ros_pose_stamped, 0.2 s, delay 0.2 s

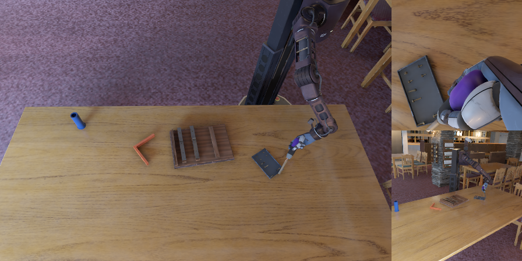R 475 -464 90, 16 -92 -35, -49 23 -84, 20, tips 13 23 104, 19 54 105, 5 58 104, -9 36 47, -18 35 43. Base. Camera 679 -1200 1180, -43 30 -85, 54 84 2
pose: {position: {x: 0.4746, y: -0.4635, z: 0.0900}, orientation: {x: 0.257, y: -0.782, z: 0.563, w: 0.081}}
gripper: {position: 0.0204}
thumb: {thumb_x: 0.0127, thumb_y: 0.0228, thumb_z: 0.1042}
index: {index_x: 0.0186, index_y: 0.0538, index_z: 0.1047}
middle: {middle_x: 0.0046, middle_y: 0.0578, middle_z: 0.1043}
ring: {ring_x: -0.0088, ring_y: 0.0361, ring_z: 0.0470}
little: {little_x: -0.0181, little_y: 0.0349, little_z: 0.0426}
base: {forward: 0.0000, left: 0.0000, turn_left: 0.000}

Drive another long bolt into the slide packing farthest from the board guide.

pose: {position: {x: 0.4724, y: -0.4636, z: 0.0895}, orientation: {x: 0.256, y: -0.781, z: 0.564, w: 0.083}}
gripper: {position: 0.0060}
thumb: {thumb_x: 0.0139, thumb_y: 0.0387, thumb_z: 0.0993}
index: {index_x: 0.0190, index_y: 0.0503, index_z: 0.1037}
middle: {middle_x: 0.0045, middle_y: 0.0461, middle_z: 0.0996}
ring: {ring_x: -0.0090, ring_y: 0.0363, ring_z: 0.0467}
little: {little_x: -0.0178, little_y: 0.0349, little_z: 0.0426}
base: {forward: -0.0001, left: 0.0001, turn_left: 0.000}
